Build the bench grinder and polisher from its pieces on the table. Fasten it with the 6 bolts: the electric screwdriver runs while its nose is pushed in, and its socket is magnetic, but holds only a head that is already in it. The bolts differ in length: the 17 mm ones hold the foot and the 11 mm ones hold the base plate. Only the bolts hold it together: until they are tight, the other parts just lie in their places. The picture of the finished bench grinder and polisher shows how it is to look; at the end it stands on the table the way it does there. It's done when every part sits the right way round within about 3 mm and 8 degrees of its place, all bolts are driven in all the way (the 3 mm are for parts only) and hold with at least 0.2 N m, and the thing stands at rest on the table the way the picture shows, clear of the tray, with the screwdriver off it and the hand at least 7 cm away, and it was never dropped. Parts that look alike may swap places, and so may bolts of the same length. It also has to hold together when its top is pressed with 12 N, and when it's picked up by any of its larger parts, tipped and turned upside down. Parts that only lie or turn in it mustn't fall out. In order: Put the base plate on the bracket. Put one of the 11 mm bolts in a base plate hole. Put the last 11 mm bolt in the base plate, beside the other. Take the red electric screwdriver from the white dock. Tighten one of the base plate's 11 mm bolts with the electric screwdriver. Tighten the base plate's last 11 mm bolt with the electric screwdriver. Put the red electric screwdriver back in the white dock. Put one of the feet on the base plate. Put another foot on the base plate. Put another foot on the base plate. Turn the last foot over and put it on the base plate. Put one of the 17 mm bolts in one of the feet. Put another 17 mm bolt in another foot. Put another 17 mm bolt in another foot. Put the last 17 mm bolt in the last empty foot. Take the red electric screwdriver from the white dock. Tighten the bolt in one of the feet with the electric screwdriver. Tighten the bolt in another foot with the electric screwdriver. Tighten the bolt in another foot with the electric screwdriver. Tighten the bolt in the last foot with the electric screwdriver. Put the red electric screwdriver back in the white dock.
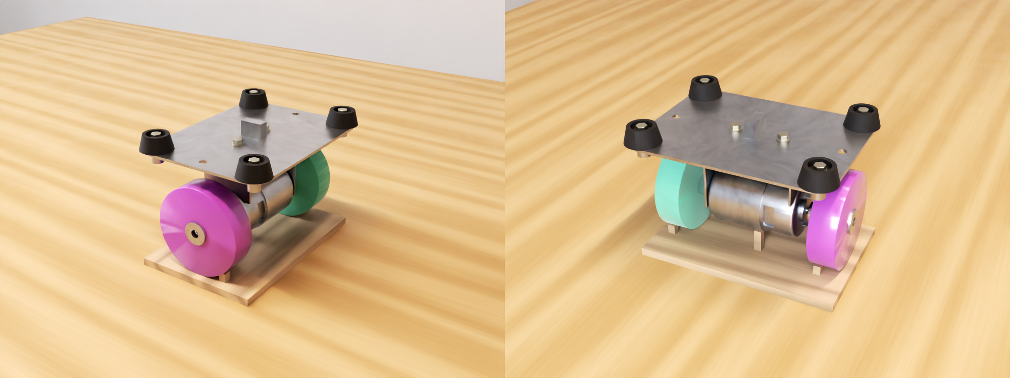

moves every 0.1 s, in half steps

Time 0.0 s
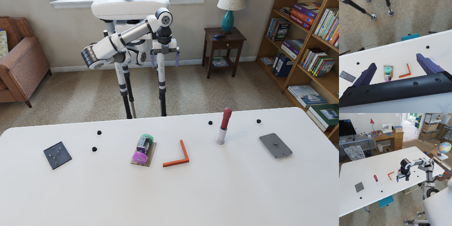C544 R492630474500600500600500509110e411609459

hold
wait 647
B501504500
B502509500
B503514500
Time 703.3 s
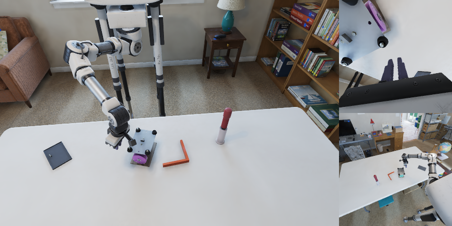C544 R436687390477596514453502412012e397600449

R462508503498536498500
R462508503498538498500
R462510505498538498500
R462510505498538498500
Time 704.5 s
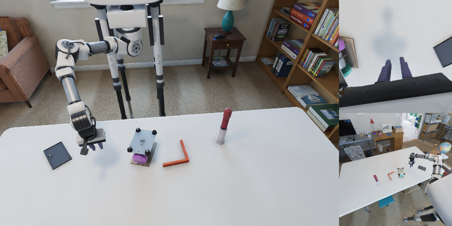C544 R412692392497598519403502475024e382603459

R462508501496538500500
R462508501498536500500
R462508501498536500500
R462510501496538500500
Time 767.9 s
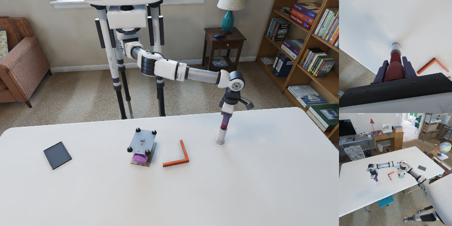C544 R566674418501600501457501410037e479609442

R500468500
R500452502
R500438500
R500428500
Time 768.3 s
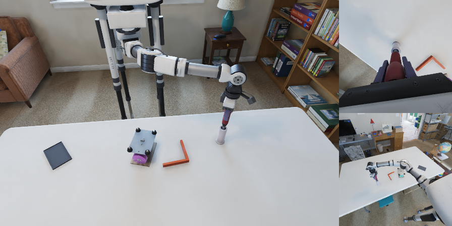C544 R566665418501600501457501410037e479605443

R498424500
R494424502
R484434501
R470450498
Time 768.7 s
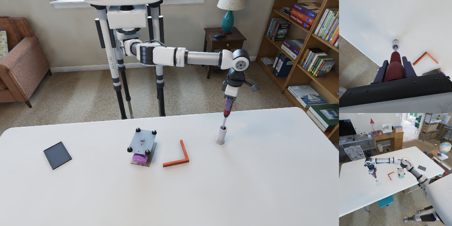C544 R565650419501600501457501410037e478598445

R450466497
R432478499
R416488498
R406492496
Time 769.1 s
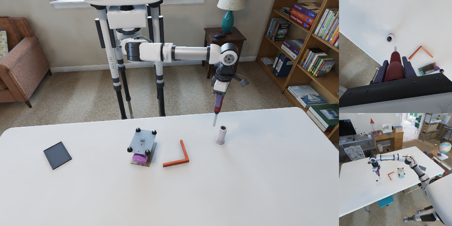C544 R551645418501600501457501410037e463593441

R400494495e401496485
R400496497e401512485
R400498497
R400498495
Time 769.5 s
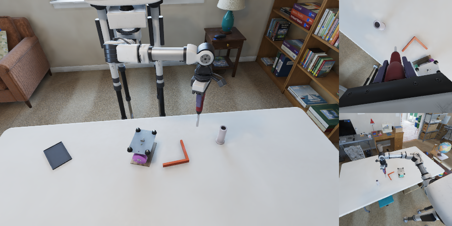C544 R529644417501600501457501410037e441593439

R400496495
R400494495
R400496495
R398496497
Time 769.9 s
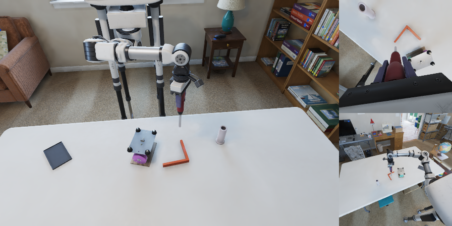C544 R510644416501600501457501410037e420592442

R398496497
R400496497
R408498496
R420500496
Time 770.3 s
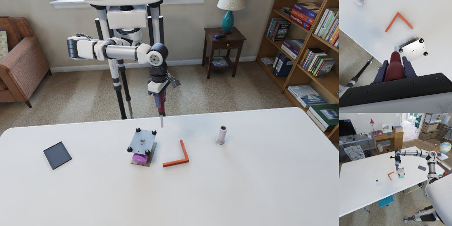C544 R486643415501600501457501410037e402593449

R438502498
R458504499
R476504500
R488502499
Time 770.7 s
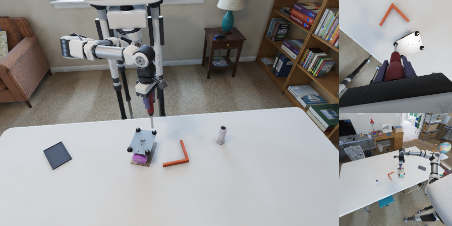C544 R476645415501600501457501410037e394594453

R496500500
R500500500
hold
hold
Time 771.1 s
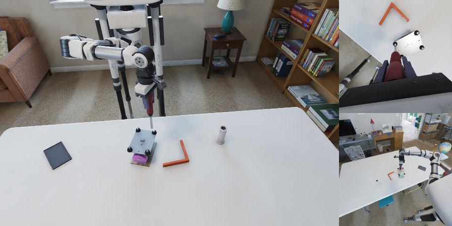C544 R476645415501600501457501410037e394594453

R500498500
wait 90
R502498498
R506500496
R508504497
R508506497
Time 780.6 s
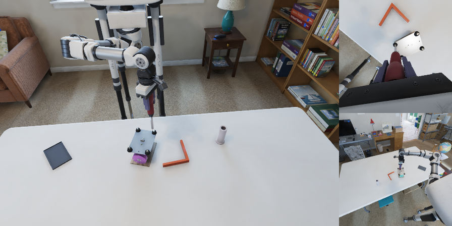C544 R477646414501600501457501410037e395595452

R506506496
R504504498
R502502500
R500502500
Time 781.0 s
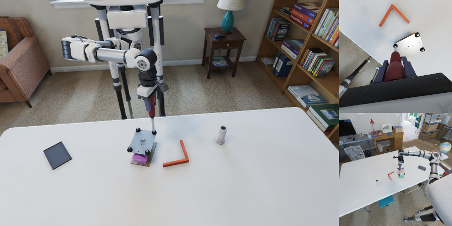C544 R478647414501600501457501410037e395595452

hold
hold
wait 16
R500500500
hold
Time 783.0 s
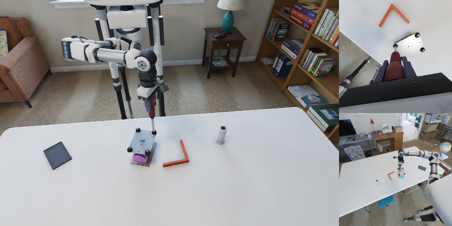C544 R478648414501600501457501410037e395596452

R500500500
R500500500
hold
R500502500
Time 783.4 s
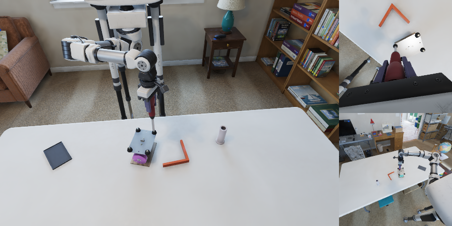C544 R478648414501600501457501410037e395596451

hold
R498504500
R500504500
R500506500
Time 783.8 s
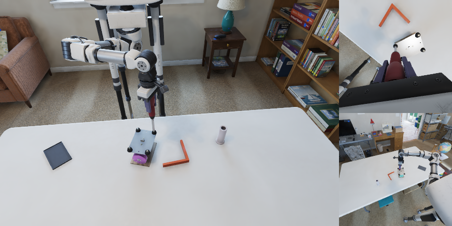C544 R478649414501600501457502410037e395596451

R500508500
R500508500
hold
hold
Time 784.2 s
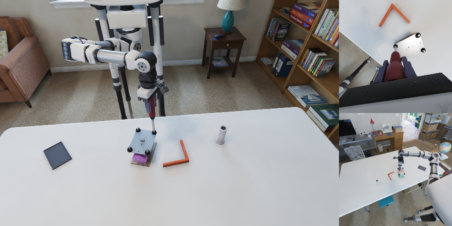C544 R478649414501600501457502410037e395596451

hold
hold
hold
hold
R498502500
R498500500
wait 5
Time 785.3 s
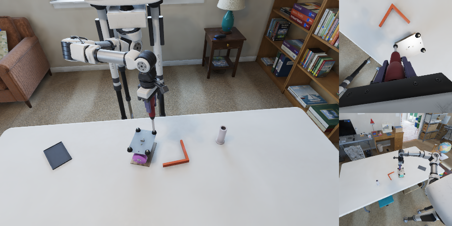C544 R478649414502600501457502410037e395596452

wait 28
R500500500
hold
R502500500
hold
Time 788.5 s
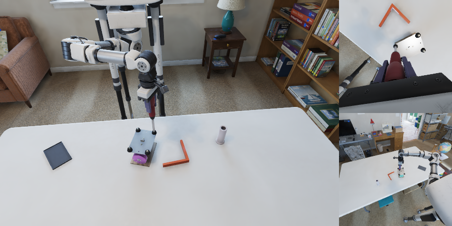C544 R478649414501600501457501410037e395596451

R502500500
hold
hold
hold
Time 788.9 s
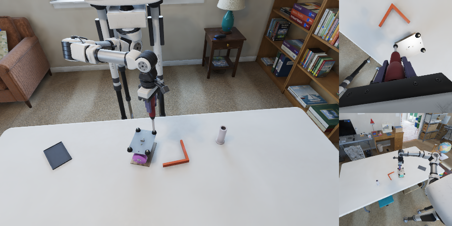C544 R478649414501600501457501410037e396596451

hold
hold
hold
hold
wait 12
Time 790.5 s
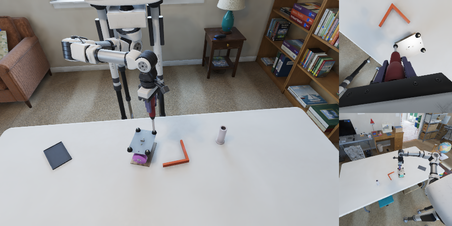C544 R478649414501600501457501410037e396596451

hold
hold
hold
hold
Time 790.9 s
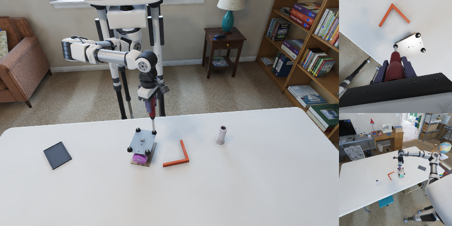C544 R478649414501600501457501410037e396596451

R500502500
R500504500
R500506500
R500506500
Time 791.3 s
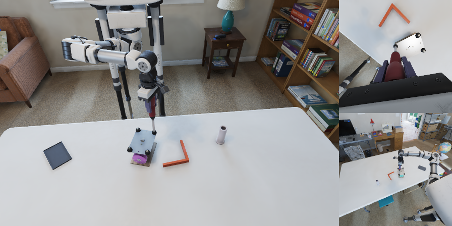C544 R478649414501600501457501410037e396596451

R500506500
R500506500
R500506500
R500508500
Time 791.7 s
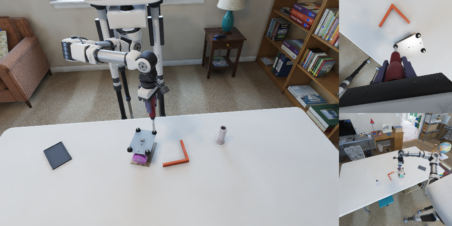C544 R478649414501600501457501410037e395596451

hold
hold
hold
hold
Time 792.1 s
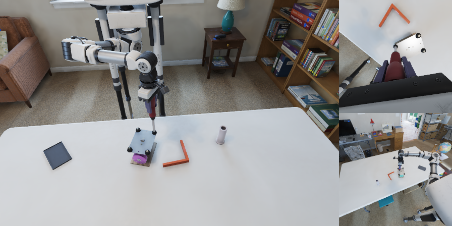C544 R478650414501600501457501410037e395596451

R498508500
hold
hold
R500506500
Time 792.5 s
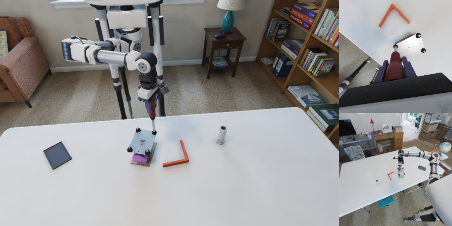C544 R478650414502600501457501410037e395597451

hold
hold
Re500494502
hold
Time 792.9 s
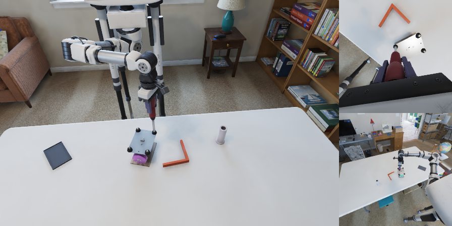C544 R478650414501600501457501410037e395596451

hold
hold
hold
hold
